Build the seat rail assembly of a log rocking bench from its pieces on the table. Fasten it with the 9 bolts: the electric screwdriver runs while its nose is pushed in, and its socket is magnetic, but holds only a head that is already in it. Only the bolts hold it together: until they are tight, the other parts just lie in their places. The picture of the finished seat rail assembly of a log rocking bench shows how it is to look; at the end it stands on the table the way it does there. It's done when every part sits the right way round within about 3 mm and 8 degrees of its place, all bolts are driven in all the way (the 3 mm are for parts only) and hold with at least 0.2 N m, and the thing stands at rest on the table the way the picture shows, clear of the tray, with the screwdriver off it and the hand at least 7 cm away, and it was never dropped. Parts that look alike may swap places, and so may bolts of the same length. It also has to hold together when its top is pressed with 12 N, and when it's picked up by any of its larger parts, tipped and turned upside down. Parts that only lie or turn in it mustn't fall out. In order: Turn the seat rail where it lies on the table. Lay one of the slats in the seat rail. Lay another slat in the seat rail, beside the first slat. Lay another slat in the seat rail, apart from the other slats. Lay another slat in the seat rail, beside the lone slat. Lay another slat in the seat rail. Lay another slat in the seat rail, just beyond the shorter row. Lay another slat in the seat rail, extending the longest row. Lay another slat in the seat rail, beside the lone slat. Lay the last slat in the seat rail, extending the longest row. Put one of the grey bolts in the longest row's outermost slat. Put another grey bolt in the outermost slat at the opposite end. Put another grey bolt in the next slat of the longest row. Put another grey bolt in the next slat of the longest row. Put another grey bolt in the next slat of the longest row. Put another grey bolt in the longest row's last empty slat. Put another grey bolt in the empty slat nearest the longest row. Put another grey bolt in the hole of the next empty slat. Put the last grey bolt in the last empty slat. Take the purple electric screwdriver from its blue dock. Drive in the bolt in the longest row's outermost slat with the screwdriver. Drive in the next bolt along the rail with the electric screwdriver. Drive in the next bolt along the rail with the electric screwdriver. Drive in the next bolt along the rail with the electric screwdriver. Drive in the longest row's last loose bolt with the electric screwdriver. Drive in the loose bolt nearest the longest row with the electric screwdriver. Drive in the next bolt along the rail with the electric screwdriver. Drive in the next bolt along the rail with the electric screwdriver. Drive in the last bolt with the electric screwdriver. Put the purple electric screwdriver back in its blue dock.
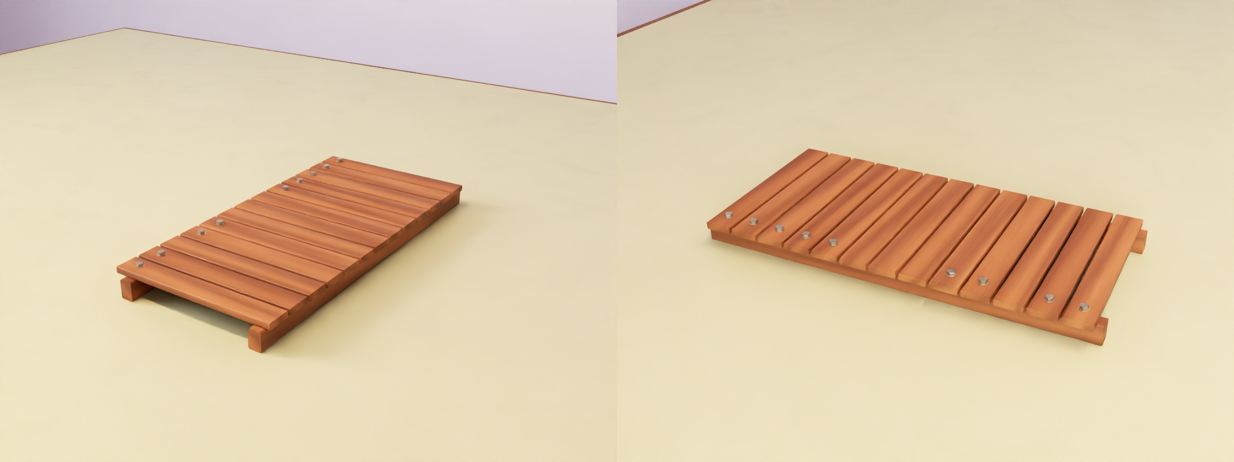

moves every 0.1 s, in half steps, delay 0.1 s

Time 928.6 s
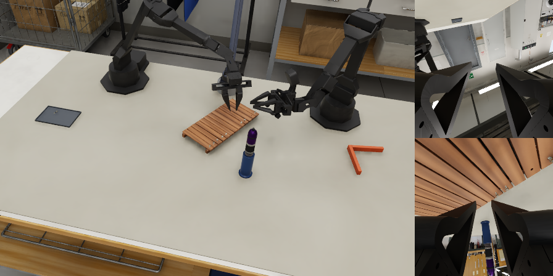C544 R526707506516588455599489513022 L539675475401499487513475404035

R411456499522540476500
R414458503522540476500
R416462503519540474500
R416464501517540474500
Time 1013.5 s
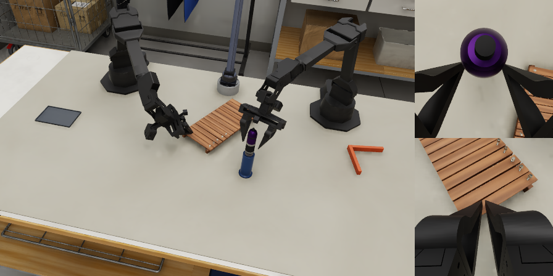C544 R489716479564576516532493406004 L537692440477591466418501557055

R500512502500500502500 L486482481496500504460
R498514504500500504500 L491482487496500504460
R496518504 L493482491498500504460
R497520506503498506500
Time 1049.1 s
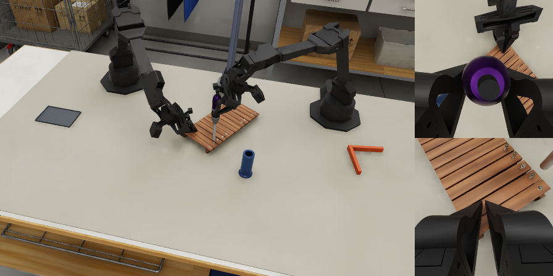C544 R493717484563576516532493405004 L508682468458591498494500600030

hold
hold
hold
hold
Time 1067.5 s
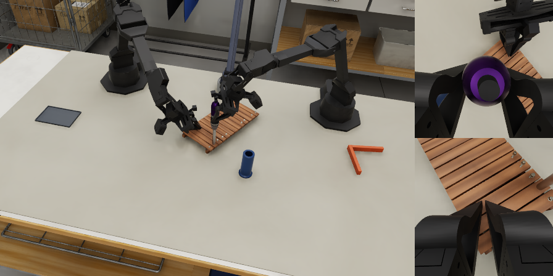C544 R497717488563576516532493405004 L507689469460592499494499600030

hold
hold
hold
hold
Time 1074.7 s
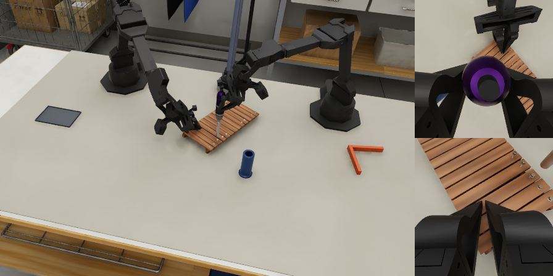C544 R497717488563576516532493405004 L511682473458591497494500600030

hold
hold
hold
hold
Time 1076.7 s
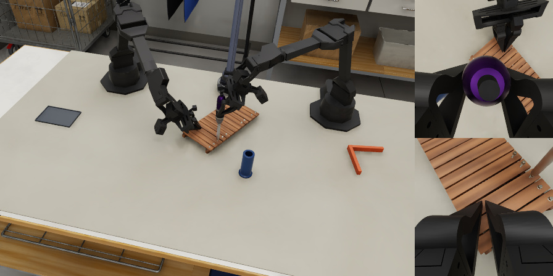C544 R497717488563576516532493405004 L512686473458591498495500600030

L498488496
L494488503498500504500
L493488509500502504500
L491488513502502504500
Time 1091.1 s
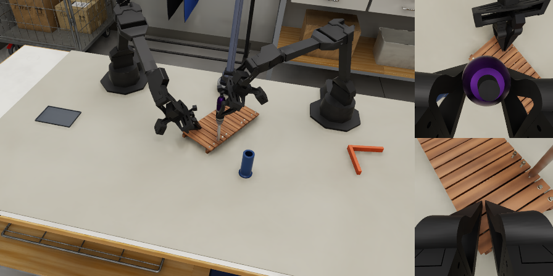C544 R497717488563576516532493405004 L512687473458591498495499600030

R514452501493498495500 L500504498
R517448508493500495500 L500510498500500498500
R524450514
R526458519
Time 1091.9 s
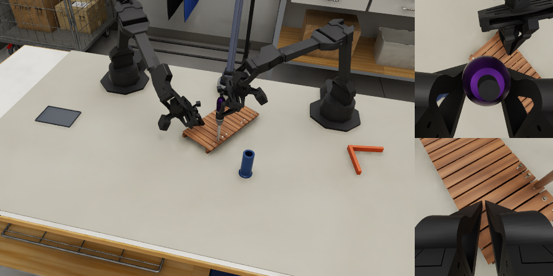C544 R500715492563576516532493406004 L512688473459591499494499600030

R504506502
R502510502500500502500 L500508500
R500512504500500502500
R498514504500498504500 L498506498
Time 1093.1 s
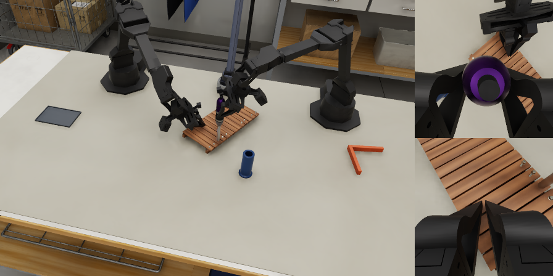C544 R500717492563576516531494405004 L512689473459591499494499600030

hold
L498506498
hold
L498506498
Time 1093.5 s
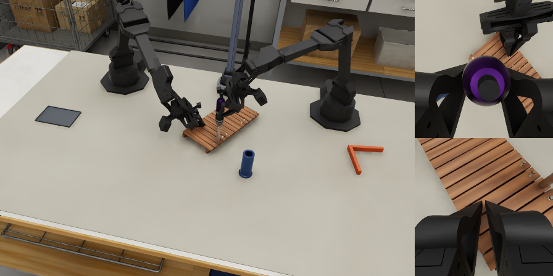C544 R500717492563576516531494405004 L512689473459591499494499600030

hold
L498506498500502498500
hold
L500506498
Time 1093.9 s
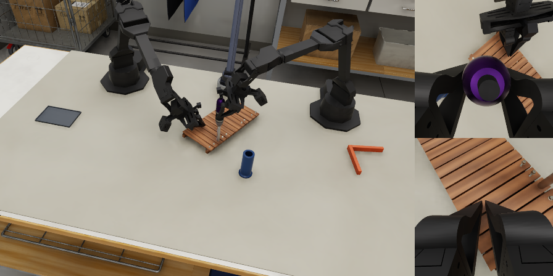C544 R500717492563576516531494405004 L512689473459591499494499600030

hold
L500506498
hold
hold
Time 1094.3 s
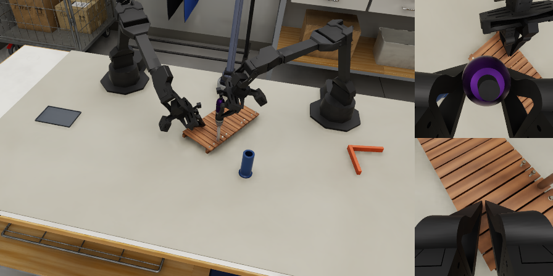C544 R500717492563576516531494405004 L512689473459591499494499600030

hold
L500508498
L500508498500500498500
hold
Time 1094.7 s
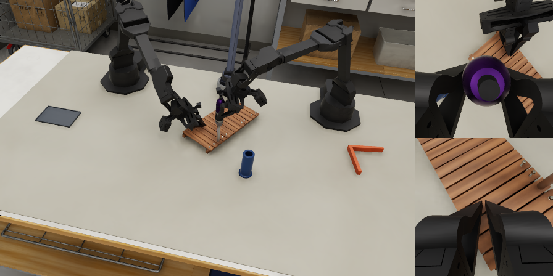C544 R500717492563576516531494405004 L512689473459591499494499600029

hold
L500508500
hold
L500510500
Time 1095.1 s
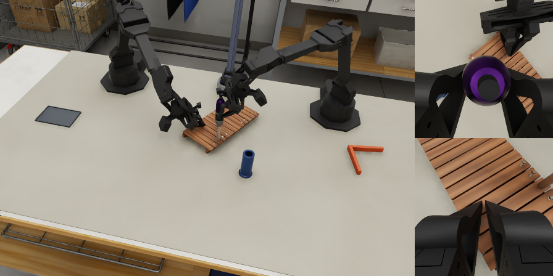C544 R500717492563576516531494405004 L512689473460591499493498600029

hold
hold
L500512500
hold
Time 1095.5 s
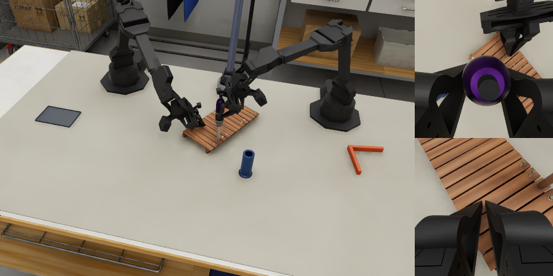C544 R500717492563576516531494405004 L512689473460591499493498600029

L502514500
hold
hold
hold
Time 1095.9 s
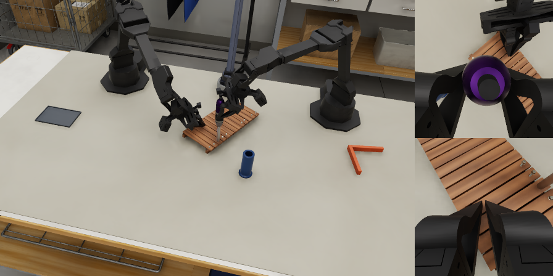C544 R500717492563576516531494405004 L512689473459591499494498600029

hold
L504514500500502496500
hold
hold
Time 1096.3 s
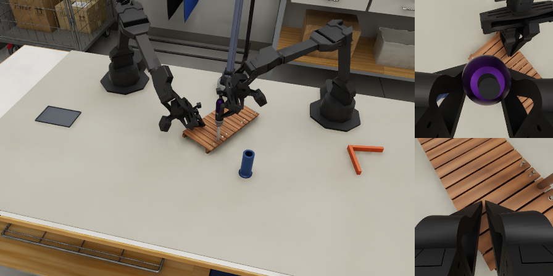C544 R500717492563576516531494405004 L512689473459591499494498600029

hold
hold
hold
hold
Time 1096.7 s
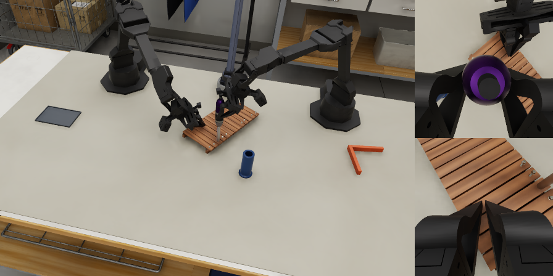C544 R500717492563576516531494405004 L512689473459591499494498600029

hold
hold
hold
hold
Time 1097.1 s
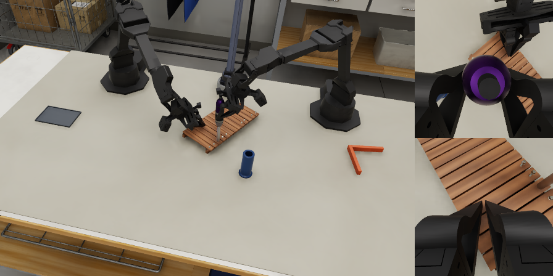C544 R500717492563576516531494405004 L512689473459591499494498600029

hold
hold
hold
hold
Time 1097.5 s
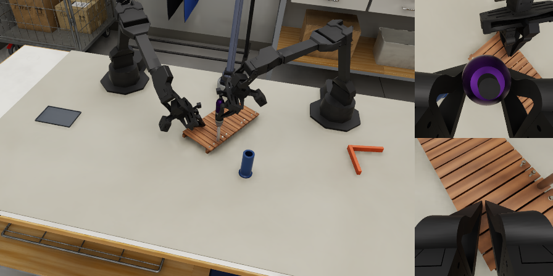C544 R500717492563576516531494405004 L512689473459591499494498600029

hold
hold
hold
hold
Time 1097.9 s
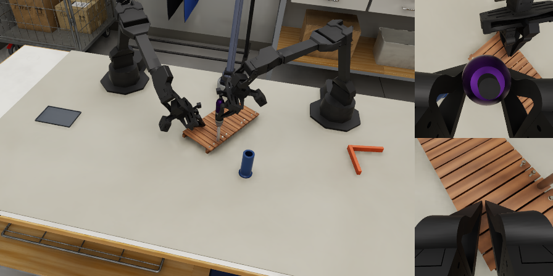C544 R500717492563576516531494405004 L512689473459591499494498600029

hold
hold
hold
hold
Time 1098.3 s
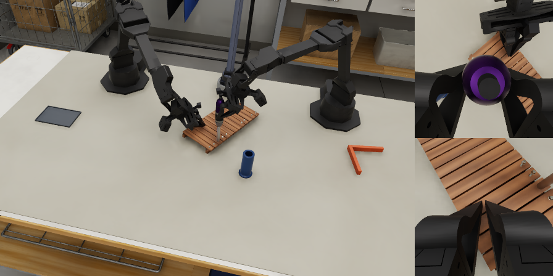C544 R500717492563576516531494405004 L512689473459591499494499600029

hold
hold
hold
hold
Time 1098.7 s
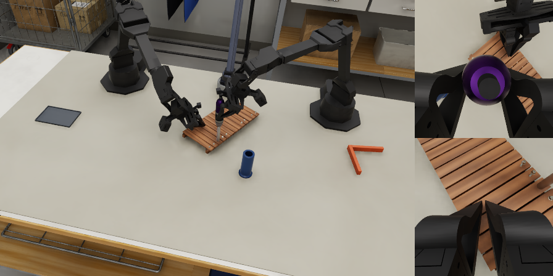C544 R500717492563576516531494405004 L512689473459591499494499600029

hold
hold
hold
hold
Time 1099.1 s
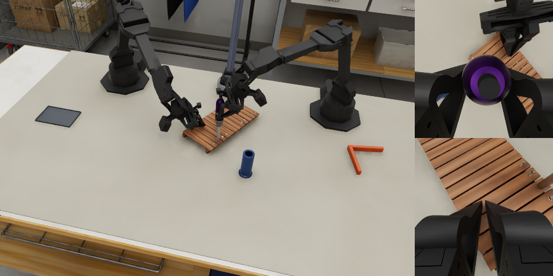C544 R500717492563576516531494405004 L512689473459591499494499600029

hold
hold
hold
hold
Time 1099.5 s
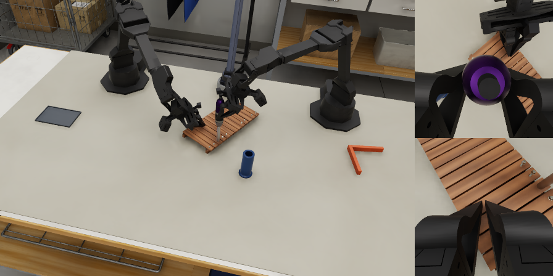C544 R500717492563576516531494405004 L512689473459591499494499600029

hold
hold
hold
hold
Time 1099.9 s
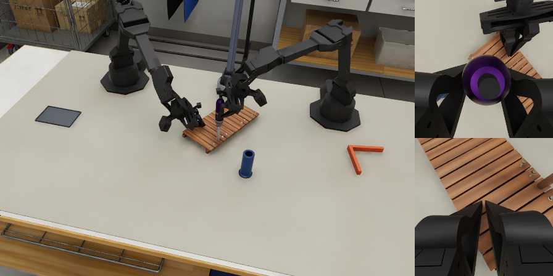C544 R500717492563576516531494405004 L512689473459591499494499600029

hold
hold
hold
hold
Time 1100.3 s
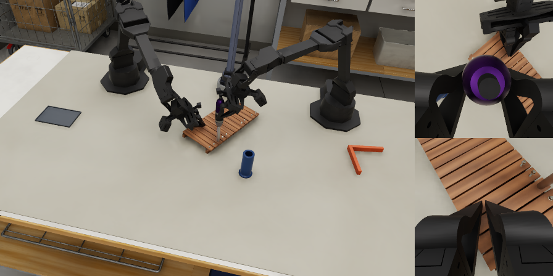C544 R500717492563576516531494405004 L512689473459591499494499600029

hold
hold
hold
hold
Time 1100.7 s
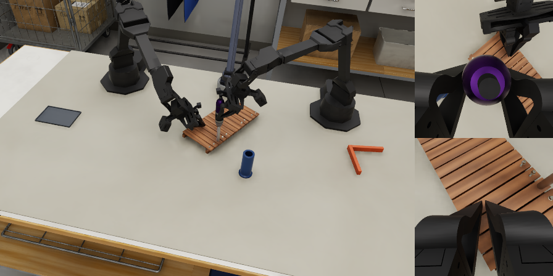C544 R500717492563576516531494405004 L512689473459591499494499600029

hold
hold
hold
hold
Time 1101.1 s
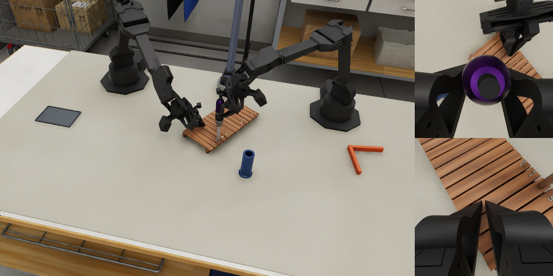C544 R500717492563576516531494405004 L512689473459591499494499600029

hold
L502510500
L500484498498500502500
L497456494497498508500
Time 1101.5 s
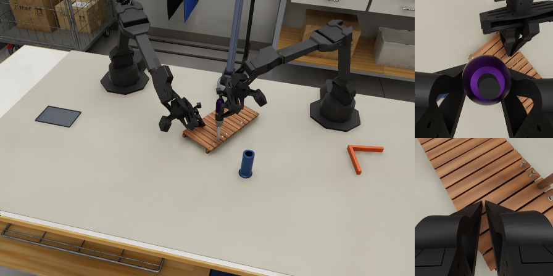C544 R500717492563576516531494405004 L512689473459591499494499600029

L495438494495498511500
L496426496
L496416498495500513500
L498406504
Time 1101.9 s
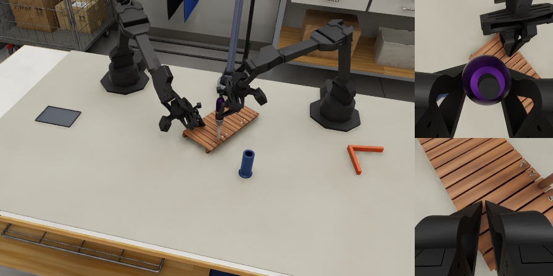C544 R500717492563576516531494405004 L512687473459591499493498600029

L503408512493500513500
L510414519
L515428527491502515500
L519446530
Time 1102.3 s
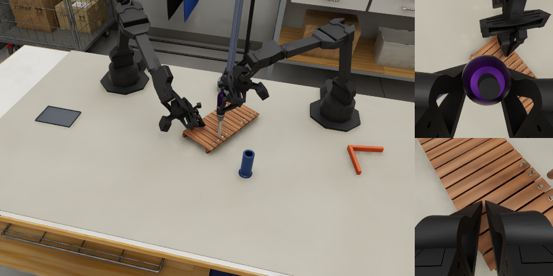C544 R500717492563576516531494405004 L513681474458591498493499600029

L516460522
L512466515
hold
hold
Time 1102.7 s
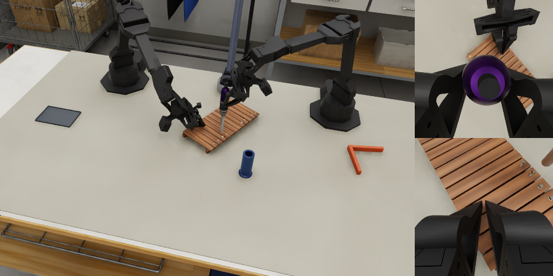C544 R500717492563576516531494405004 L515681477457590498494500600029

hold
hold
L498456502495502511500
hold
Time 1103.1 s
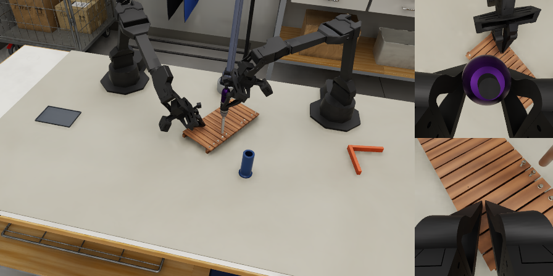C544 R500717492563576516531494405004 L516682477457590498494500600029

hold
hold
hold
hold
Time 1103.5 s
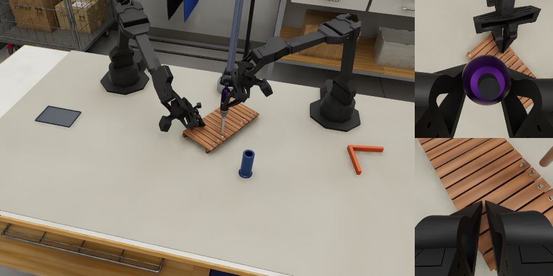C544 R500717492563576516531494405004 L516682477457590498495500600029

hold
hold
hold
hold
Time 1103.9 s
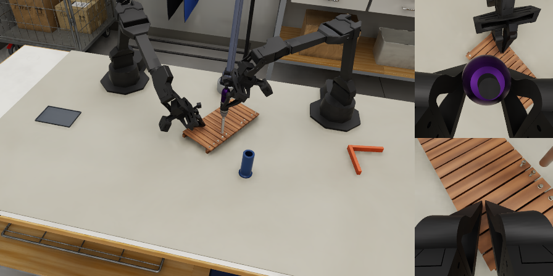C544 R500717492563576516531494405004 L516682477457590498495500600029

hold
hold
hold
hold
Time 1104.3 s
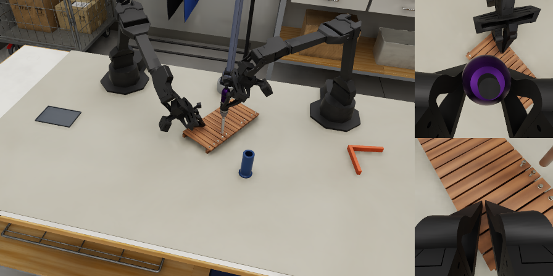C544 R500717492563576516531494405004 L516682477457590498495500600029

hold
hold
hold
hold
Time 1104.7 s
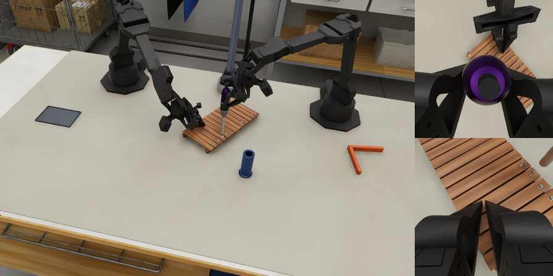C544 R500717492563576516531494405004 L516682477457590498495500600029

hold
hold
hold
hold
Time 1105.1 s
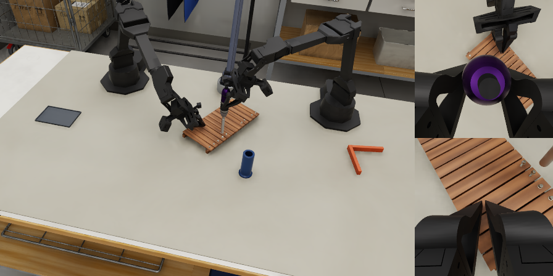C544 R500717492563576516531494405004 L516682477457590498495500600029

hold
hold
hold
hold
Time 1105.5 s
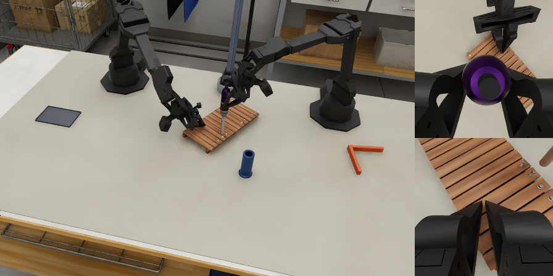C544 R500717492563576516531494405004 L516682477457590498495500600029

hold
hold
hold
hold
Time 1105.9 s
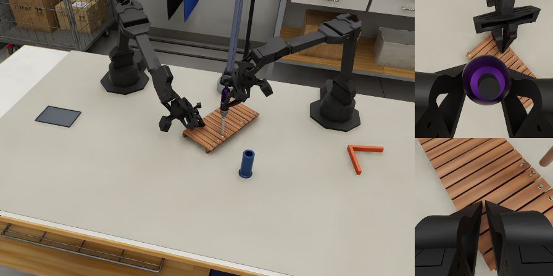C544 R500717492563576516531494405004 L516682478457590498495500600029

hold
hold
hold
hold
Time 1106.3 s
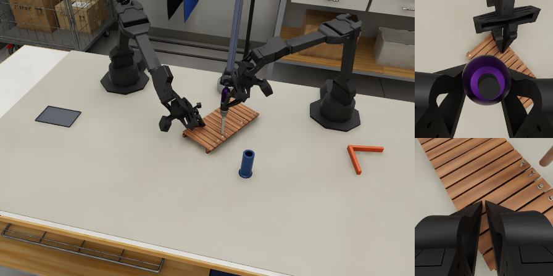C544 R500717492563576516531494405004 L516682478457590498495500600029

hold
hold
hold
hold
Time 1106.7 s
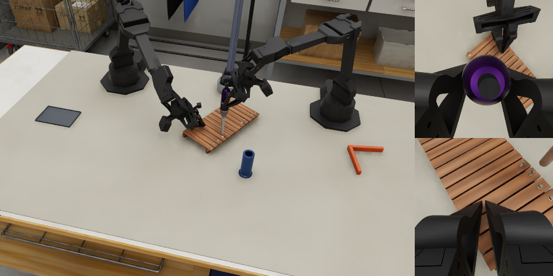C544 R500717492563576516531494405004 L516682478457590498495500600029

L498458502
hold
hold
hold
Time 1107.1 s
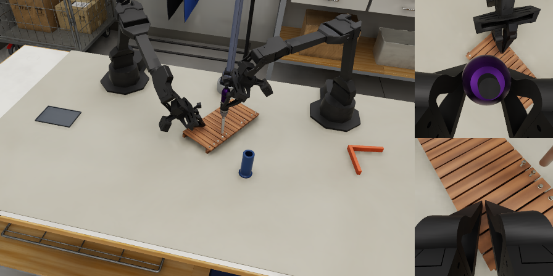C544 R500717492563576516531494405004 L516682478457590497495500600029

hold
hold
hold
hold
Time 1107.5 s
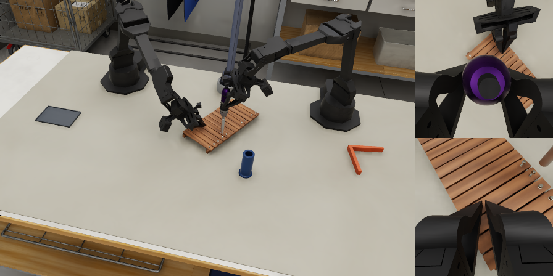C544 R500717492563576516531494405004 L516682478457590497495500600029

hold
hold
hold
hold
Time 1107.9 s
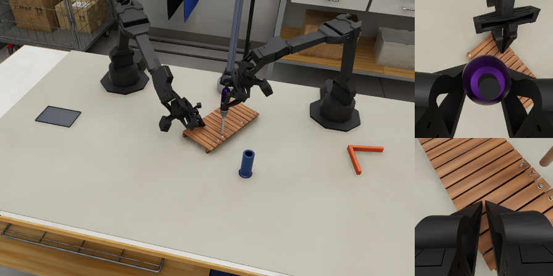C544 R500717492563576516531494405004 L516682478457590497495500600029

hold
hold
hold
L498464500
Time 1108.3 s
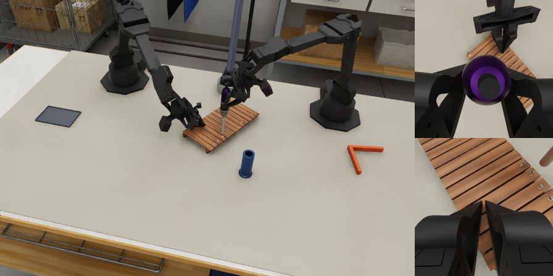C544 R500717492563576516531494405004 L516682478457590497495500600029

L498472496497500508500
L500476496
L502476496497498510500
L502488496499498508500
